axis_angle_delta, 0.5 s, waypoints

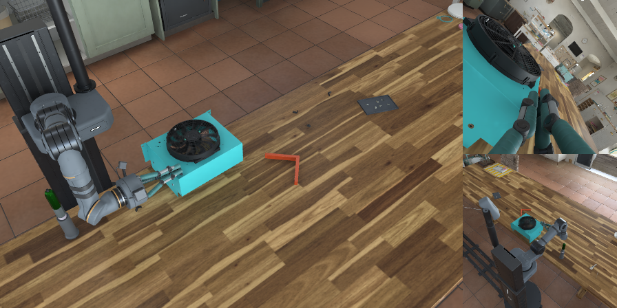R 556 233 165, 0 100 -7, 0 7 100, 6. Base. Camera 1436 -143 1205, -57 39 -72, 59 80 -4

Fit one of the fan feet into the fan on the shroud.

position: 0.2 0.0 -0.5; rotation: -0.95 0.24 -0.20 0.3; gripper: 0.5
base: 0.0 -0.1 0.0
